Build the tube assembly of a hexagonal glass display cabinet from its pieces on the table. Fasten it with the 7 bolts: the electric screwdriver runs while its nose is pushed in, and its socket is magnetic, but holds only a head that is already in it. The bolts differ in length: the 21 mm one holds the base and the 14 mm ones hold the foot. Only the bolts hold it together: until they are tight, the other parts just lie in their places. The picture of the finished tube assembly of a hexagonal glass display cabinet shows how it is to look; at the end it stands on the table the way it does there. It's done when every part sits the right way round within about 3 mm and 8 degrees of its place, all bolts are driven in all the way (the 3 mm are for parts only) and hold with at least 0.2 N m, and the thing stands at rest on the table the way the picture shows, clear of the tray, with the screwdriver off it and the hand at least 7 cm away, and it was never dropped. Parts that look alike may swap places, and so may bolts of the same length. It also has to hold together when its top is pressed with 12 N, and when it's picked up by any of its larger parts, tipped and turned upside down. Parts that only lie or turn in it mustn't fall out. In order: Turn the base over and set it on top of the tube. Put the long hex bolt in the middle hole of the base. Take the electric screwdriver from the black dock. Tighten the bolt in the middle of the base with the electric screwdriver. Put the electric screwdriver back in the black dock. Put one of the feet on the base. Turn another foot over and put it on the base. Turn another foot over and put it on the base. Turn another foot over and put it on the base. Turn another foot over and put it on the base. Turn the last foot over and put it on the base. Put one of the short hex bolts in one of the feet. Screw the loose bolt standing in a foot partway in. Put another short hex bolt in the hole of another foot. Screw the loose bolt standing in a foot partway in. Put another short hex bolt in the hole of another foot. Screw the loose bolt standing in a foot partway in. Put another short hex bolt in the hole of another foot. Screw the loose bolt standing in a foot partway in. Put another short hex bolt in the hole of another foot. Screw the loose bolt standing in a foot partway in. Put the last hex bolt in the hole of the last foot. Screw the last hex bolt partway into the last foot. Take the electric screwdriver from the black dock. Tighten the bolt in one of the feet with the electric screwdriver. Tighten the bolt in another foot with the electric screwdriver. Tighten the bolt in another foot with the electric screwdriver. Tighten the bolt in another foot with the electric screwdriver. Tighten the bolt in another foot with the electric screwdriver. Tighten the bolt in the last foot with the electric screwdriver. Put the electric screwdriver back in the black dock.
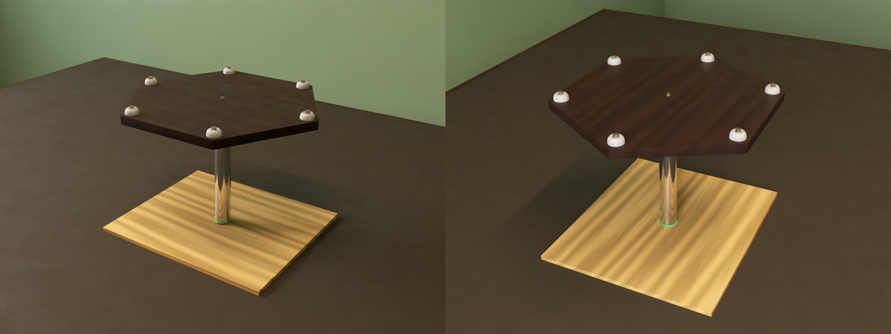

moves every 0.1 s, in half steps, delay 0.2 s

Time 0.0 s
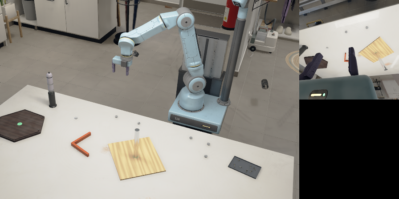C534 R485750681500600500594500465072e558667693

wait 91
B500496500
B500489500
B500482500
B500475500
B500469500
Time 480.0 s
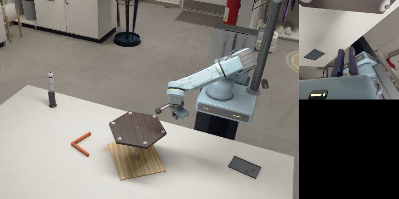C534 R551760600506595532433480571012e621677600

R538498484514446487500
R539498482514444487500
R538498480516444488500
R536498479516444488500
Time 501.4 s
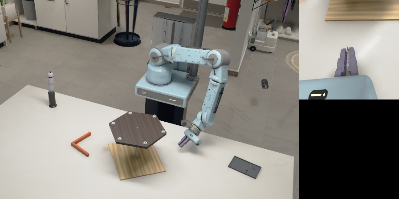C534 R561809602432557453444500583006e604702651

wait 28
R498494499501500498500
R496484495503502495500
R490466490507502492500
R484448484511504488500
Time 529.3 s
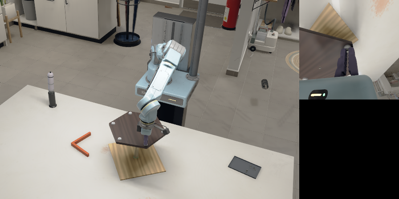C534 R515767554498600493476493403006e543686629

R499504502500608500500
R499504502498610499500
R499504502498608499500
R499504502500610500500
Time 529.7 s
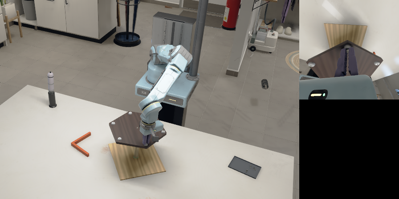C534 R514767555494600497413493451006e551691627

R501504503499610502500
R502504501499612502500
R502504501500600500500
R502504501500580500500
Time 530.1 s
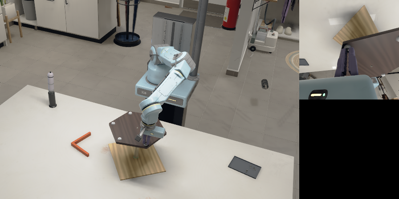C534 R514767555493600502405493531006e556699625

R503504499500554500500
R501504498500526500500
hold
hold
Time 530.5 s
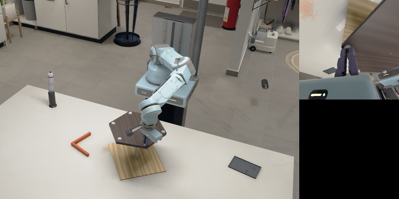C534 R514767556495600505432493573006e557704623

hold
hold
hold
hold
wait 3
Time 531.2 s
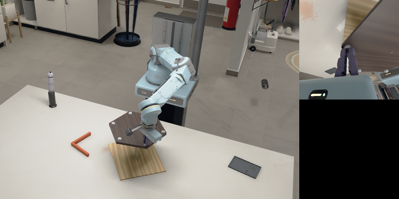C534 R514767556495600506434493575006e557705623

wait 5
R501502498
R500498500
R500496500
R500494500
hold
hold
hold
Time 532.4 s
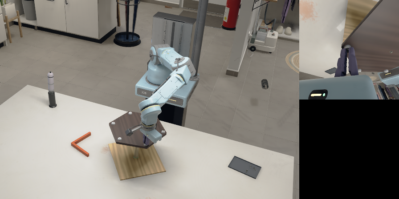C534 R514767556495600506434493574006e557704623

R501496498
hold
hold
hold
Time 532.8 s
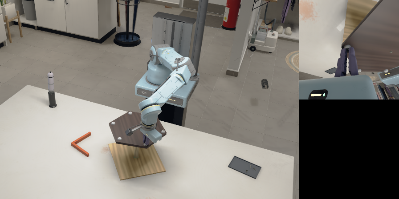C534 R514766556495600506434493574006e557704623

hold
hold
hold
hold
hold
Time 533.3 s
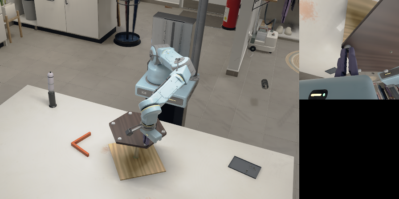C534 R514766556495600506434493574006e557704623

hold
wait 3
R500500500
R500502500500500500514
R500500500500500500512
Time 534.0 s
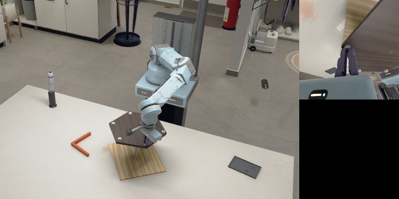C534 R514766556495600506434493574006e557704623

R499500502
hold
hold
R498500504
